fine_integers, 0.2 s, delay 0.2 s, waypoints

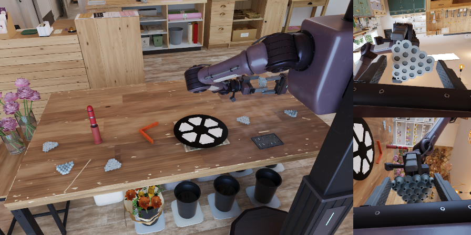R 444 -9 1042, -1 100 0, -17 0 99, 76. L 470 9 1047, 0 -100 0, 98 0 18, 90. Base. Camera -579 678 1644, 80 -16 -58, -20 -98 -1
44391,-936,104153,-1865,21387,21325,7646,46996,891,104731,12875,10784,-10779,9000,0,0,0

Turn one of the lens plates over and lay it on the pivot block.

44311,-885,104126,-1866,21392,21319,6682,46916,897,104694,12908,10854,-10928,3632,-1,-3,-6
